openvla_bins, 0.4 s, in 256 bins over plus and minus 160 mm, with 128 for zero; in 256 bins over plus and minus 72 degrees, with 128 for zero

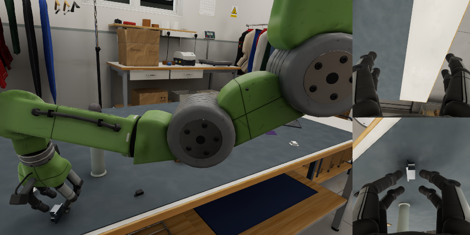R -279 197 523, -5 81 58, -100 -5 -1, 31, tips 18 -23 146, 18 23 147, -18 23 147, -18 -22 146. L -642 -83 547, -6 95 31, -78 15 -61, 126, tips 18 74 147, 18 -74 147, -18 -74 147, -18 74 147. Base. Camera 404, 6 -95 -31

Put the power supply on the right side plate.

128 128 128 128 128 128 40 128 132 128 128 124 128 128 124 128 128 131 128 128 128 128 128 128 128 255 128 128 128 128 128 128 128 128 128 128 128 128 128 128 128
